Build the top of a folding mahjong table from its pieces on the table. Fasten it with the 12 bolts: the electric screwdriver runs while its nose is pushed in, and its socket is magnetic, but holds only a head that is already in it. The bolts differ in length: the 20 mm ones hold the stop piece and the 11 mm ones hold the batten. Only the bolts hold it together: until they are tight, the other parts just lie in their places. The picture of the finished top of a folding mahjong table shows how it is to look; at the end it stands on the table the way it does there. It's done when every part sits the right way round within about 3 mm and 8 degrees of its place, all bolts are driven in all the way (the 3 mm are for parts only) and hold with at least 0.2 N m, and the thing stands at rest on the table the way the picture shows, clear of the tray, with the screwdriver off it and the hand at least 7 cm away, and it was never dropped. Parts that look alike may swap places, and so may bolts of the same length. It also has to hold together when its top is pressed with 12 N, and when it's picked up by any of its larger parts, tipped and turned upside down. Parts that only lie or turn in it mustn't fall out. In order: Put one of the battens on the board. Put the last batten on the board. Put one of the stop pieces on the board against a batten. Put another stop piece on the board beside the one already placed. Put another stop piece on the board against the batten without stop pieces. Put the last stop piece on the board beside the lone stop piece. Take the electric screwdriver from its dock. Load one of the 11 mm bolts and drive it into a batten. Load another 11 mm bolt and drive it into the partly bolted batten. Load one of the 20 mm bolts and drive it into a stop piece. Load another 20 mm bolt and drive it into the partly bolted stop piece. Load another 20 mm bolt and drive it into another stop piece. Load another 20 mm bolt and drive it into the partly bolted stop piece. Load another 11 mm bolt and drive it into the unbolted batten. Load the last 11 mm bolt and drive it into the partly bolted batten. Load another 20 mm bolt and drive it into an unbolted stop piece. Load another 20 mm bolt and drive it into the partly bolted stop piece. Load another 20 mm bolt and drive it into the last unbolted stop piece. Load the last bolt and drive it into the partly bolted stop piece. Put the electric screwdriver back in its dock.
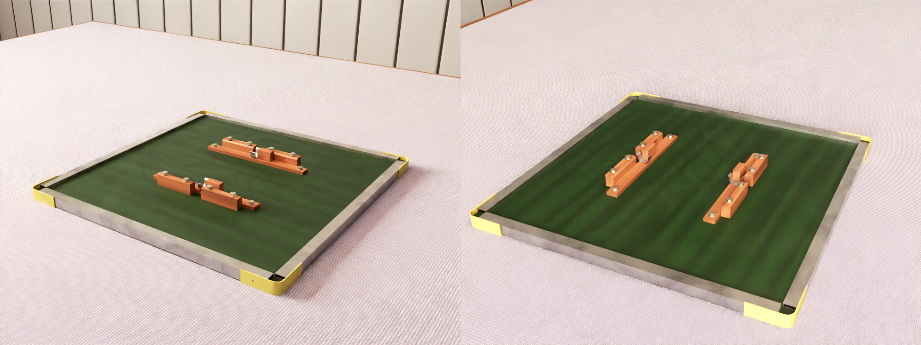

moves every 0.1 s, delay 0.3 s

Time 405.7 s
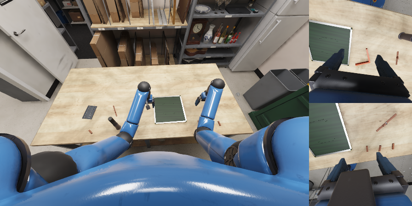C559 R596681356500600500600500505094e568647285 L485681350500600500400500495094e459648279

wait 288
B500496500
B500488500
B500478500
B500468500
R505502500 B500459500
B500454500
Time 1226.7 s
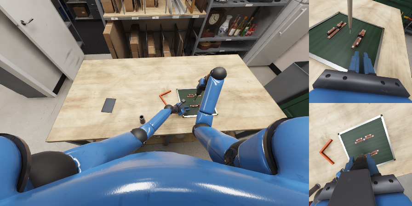C559 R587656375504594534599500489037e567645290 L574701356580552530534501406013e479640282

R506503497
R501500499 L500499500
hold
hold
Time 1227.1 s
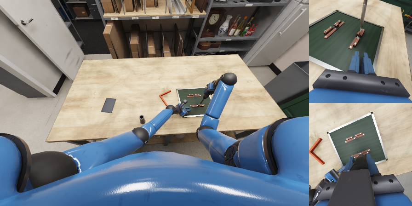C559 R602660369504594534599500488037e571646287 L577701354579554529534501406013e480639283

hold
hold
hold
hold
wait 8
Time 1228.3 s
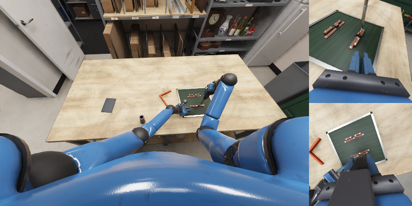C559 R603661369504594534599500488037e571646286 L577701355579554529534501406013e481639283

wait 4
R499499499
R499501497
R499503496
R500504497
R500503498
R499502499
R499501499
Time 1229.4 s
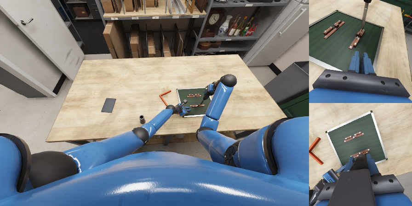C559 R602662368504594534599500488037e571647285 L577701355579554529534501406013e481639283

hold
R498498498
R499498498
R502498498
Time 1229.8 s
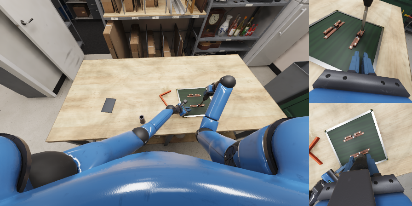C559 R602664368504594534599500488037e570647284 L577701355579554529534501406013e481639283

R503498500
R501499502
R499499502
R498498501
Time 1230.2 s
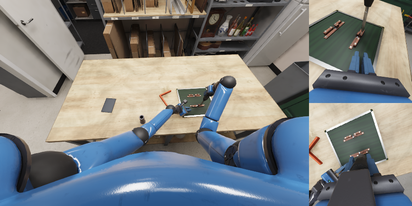C559 R603664367504594534599500488037e570647284 L577701355579554529534501406013e481639283

R497498499
R498498497
hold
R501498498
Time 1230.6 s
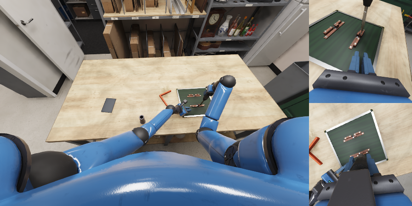C559 R602664368504594533599500488037e570647285 L577701355579554529534501406013e481639283

hold
R500499500
R500500501
hold
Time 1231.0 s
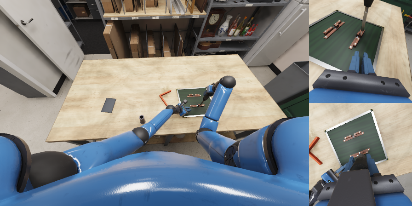C559 R602664368504594534599500488037e570647284 L577701355579554529534501406013e481639283

R499499500
hold
hold
hold
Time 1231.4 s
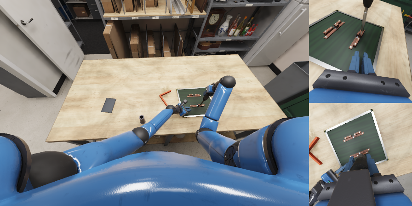C559 R602665368504594534599500488037e570647284 L577701355579554529534501406013e481639283

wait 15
R500500499
R500502499
R500503499
R500502499
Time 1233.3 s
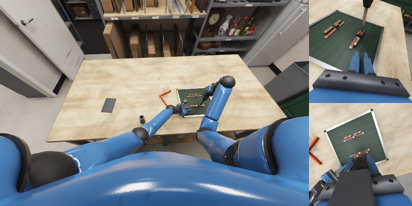C559 R602665368504594534599500488037e570647284 L577701355579554529534501406013e481639283

R500501499
R499501500
R500500499
R500499497
